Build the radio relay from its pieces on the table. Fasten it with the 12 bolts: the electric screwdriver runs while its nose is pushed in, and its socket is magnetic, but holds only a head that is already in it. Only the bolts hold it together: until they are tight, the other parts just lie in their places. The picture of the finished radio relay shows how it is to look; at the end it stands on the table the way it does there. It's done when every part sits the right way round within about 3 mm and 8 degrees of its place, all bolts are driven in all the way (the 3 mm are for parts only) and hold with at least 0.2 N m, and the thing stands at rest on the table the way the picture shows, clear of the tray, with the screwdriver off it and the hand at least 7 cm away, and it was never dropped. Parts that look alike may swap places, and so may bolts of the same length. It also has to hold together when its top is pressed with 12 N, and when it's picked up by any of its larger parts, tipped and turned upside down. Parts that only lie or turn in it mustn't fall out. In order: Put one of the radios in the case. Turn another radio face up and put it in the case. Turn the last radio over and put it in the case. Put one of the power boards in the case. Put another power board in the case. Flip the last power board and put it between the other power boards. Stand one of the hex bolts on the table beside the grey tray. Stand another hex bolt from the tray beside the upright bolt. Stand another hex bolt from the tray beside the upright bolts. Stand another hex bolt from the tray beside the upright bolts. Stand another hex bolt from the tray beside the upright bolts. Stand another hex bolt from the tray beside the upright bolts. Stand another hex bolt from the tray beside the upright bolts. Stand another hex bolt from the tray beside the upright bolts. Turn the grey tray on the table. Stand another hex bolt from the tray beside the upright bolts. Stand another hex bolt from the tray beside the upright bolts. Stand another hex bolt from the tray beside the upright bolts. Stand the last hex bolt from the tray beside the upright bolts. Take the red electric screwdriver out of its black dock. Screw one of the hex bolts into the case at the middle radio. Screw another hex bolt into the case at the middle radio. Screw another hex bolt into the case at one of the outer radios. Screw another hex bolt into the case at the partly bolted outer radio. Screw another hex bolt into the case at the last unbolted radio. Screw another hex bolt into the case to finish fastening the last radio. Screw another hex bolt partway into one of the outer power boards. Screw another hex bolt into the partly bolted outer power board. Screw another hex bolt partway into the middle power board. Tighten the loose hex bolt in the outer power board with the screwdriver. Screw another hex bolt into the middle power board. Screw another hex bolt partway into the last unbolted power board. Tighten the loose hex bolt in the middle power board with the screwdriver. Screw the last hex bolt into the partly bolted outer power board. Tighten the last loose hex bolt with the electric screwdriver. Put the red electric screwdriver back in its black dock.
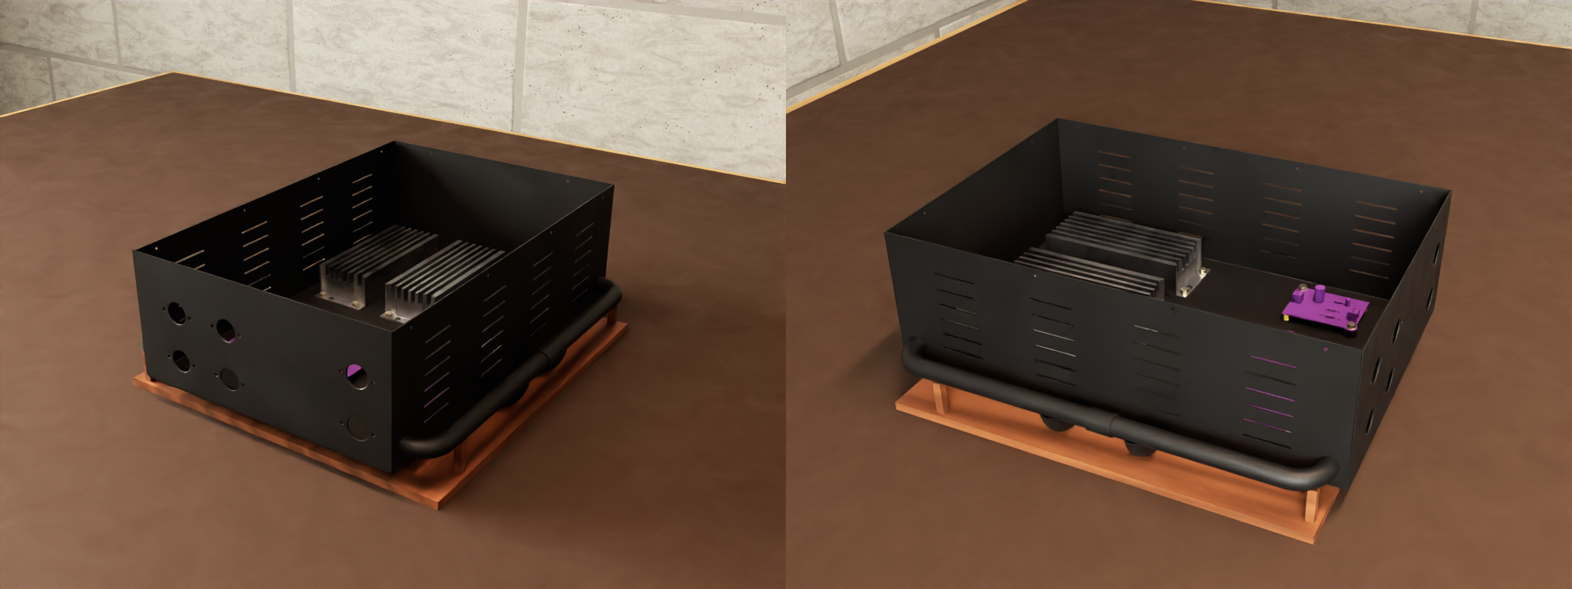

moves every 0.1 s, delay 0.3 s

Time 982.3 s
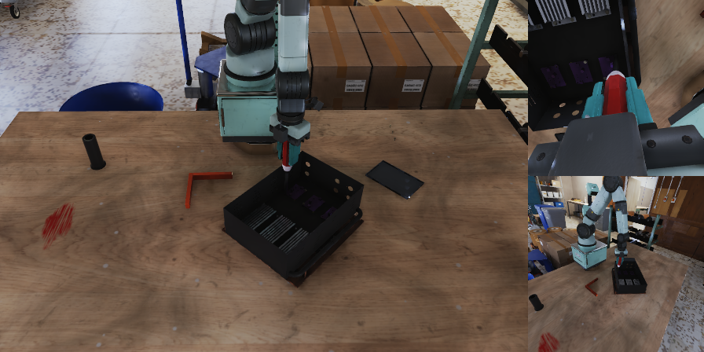C543 R519688467500600500426499567027e515554497

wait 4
R500501500
hold
R500501500
R500501500
R500500500
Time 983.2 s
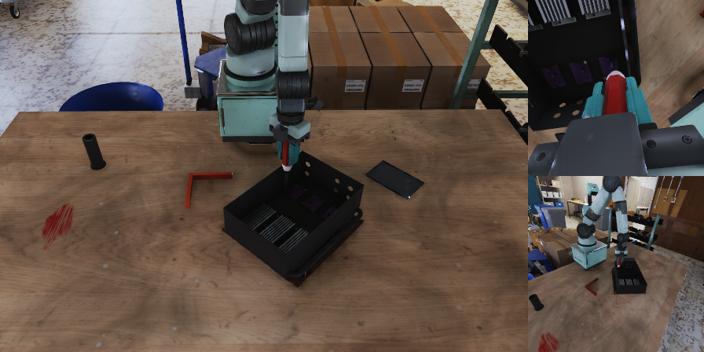C543 R519688467500600500426499568027e515554497

hold
hold
hold
R500501500
hold
hold
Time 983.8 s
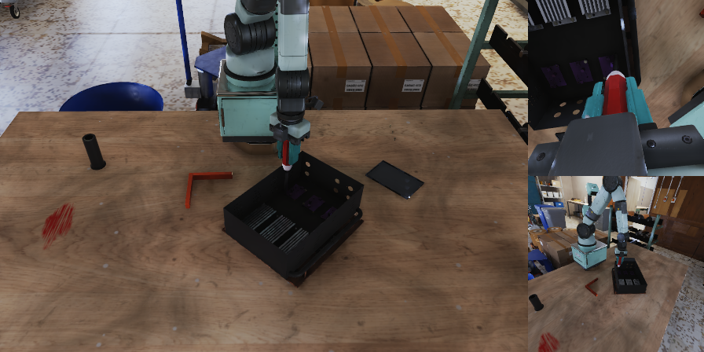C543 R519688467500600500426499568027e515554497

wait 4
R500502500
hold
R500503500
hold
hold
hold
R500503500
hold
hold
hold
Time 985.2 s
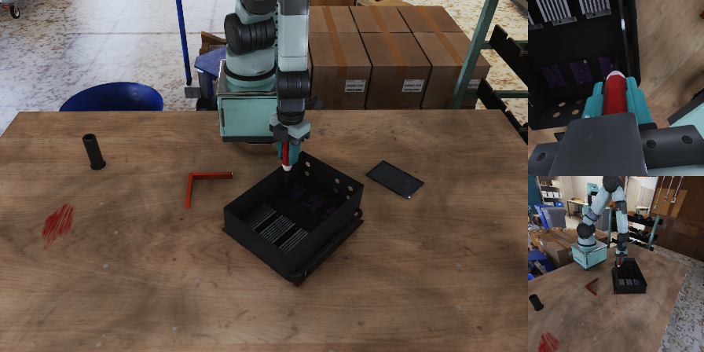C543 R519688467500600500426499567027e515554497

hold
hold
R500503500
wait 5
Re504502499
hold
R500500500
R500498500
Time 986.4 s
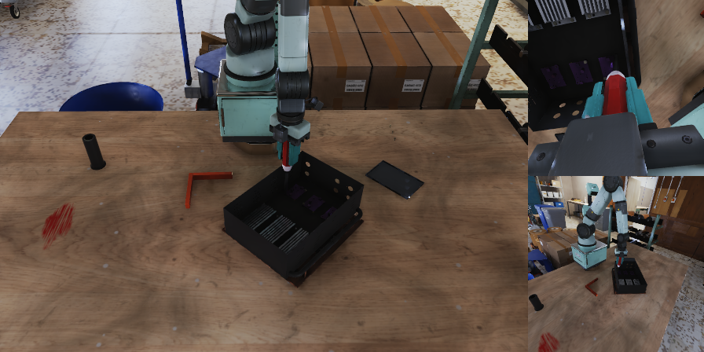C543 R519689467500600500426499568027e515554497

R500496500
R500496500
R500494500
R500493500
R500495500
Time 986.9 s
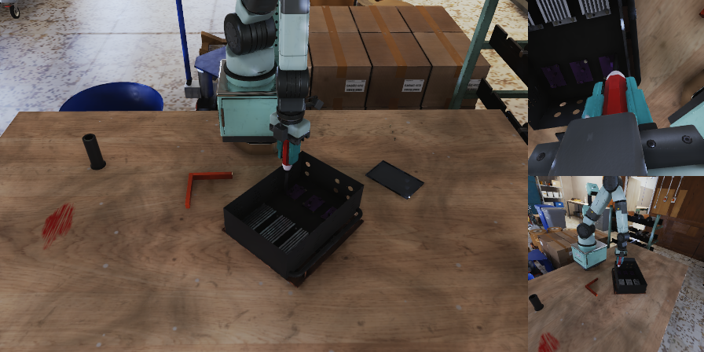C543 R519688467500600500426500568027e516554498

hold
hold
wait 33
R500496500
R500485500
R500473500
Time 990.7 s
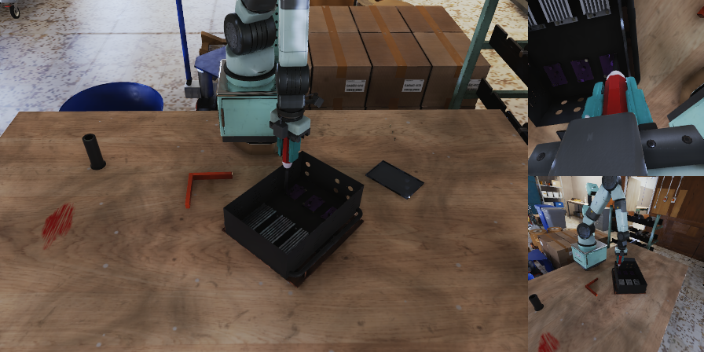C543 R519686467500600500426500568027e515553500

R501463500
R502460500
R503461500500499500500
R505465501500498500500
R512470502500497500500
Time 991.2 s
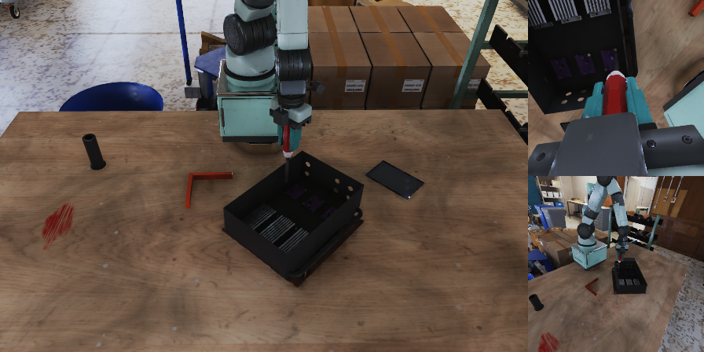C543 R519674467500600500426500568027e512548509

R520475503500495500500
R526481505500494500500
R532487506500492500500
R540492506500490500500
R546497507500489500500
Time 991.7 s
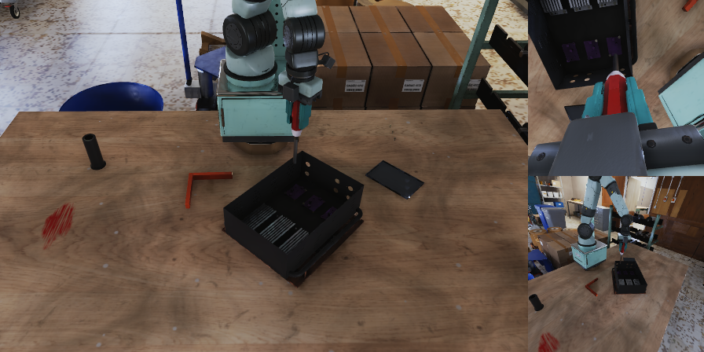C543 R525659468500600500423500564027e506543522

R551499509500488500500
R555499513500487500500
R554499518500487499500
R553500523500488499500
R553500526500488500500
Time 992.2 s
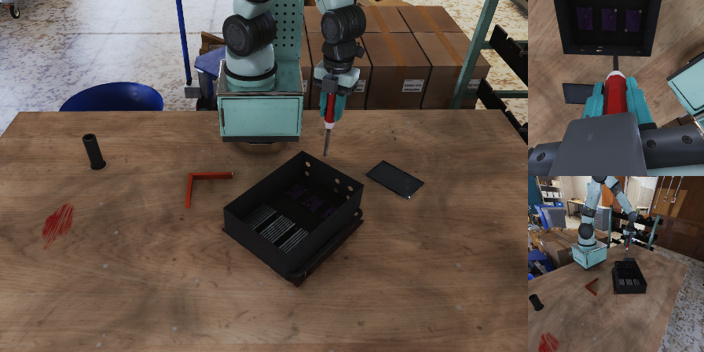C543 R548656471499600500412499548027e511544522

R551500528501488500500
R550500531501488500500
R547501534500488499500
R543505535500489499500
R541510538500489500500
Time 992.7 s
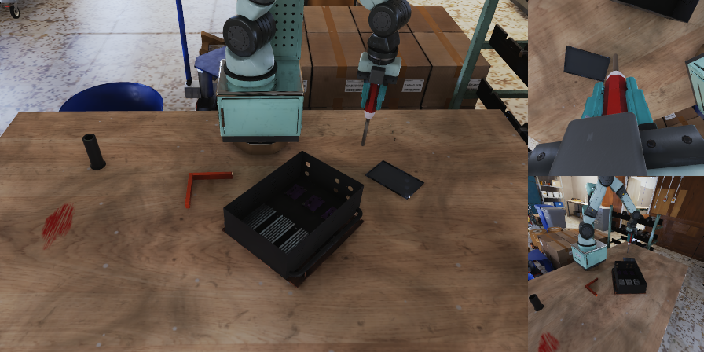C543 R575656484499600500404499528027e522547522

R537515540500489500500
R533519541500490500500e523512502
R528523542500491499500
R525527543500491499500
R524528542500491499500
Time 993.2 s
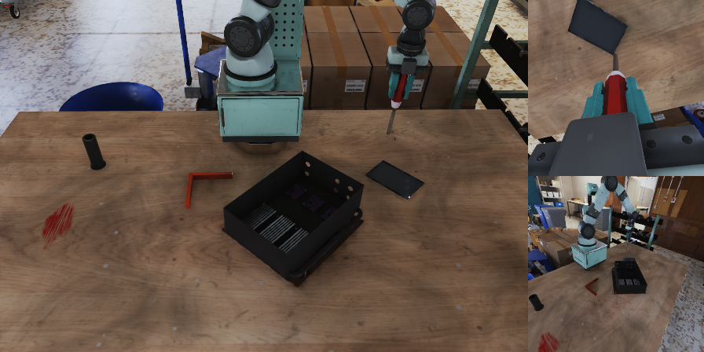C543 R596661503499600499400499508027e535552525

R525528542500491500500
R524526539500492500500
R522525537500492500500
R518523530501494500500
R514521524501495500500
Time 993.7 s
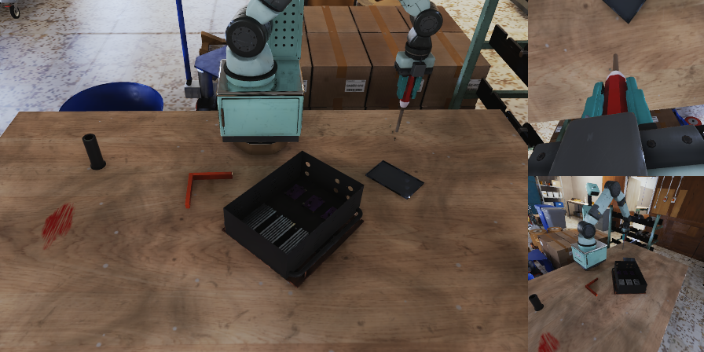C543 R609675525500600499400500492027e549560529

R507517517500497499500
R504516511500498499500
R503517504500499500500
R502516501
hold
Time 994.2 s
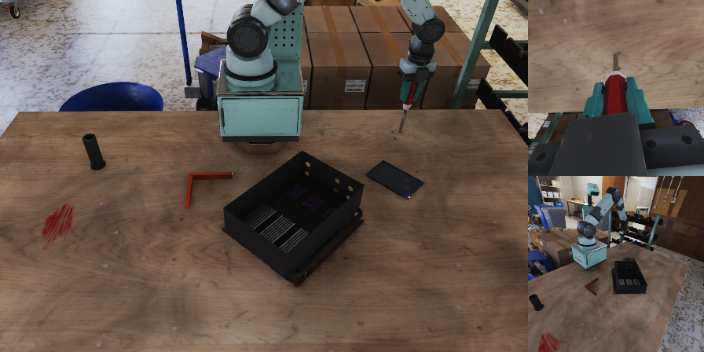C543 R616686538500600500401500483027e559569535

R500502500
hold
hold
hold
hold
hold
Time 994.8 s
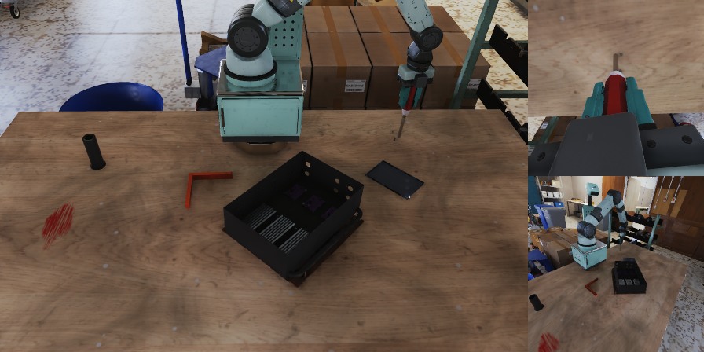C543 R617691538500600500401500483027e563572535

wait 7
R499499500
R496500500
R494500500
R494500500
R494499500
R496499500
hold
hold
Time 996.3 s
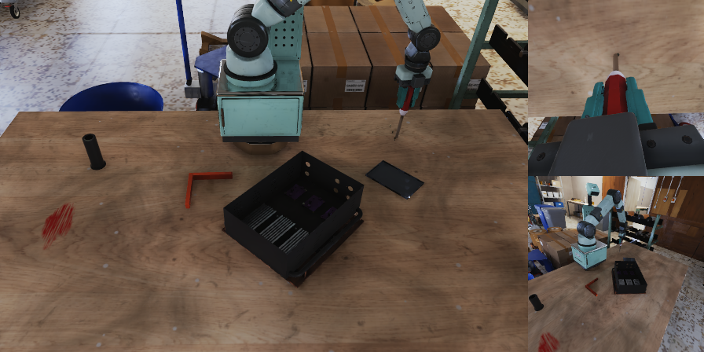C543 R615692538500600500401500483027e562571535

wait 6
R501499499501500501500
R501499497502500501500
hold
hold
hold
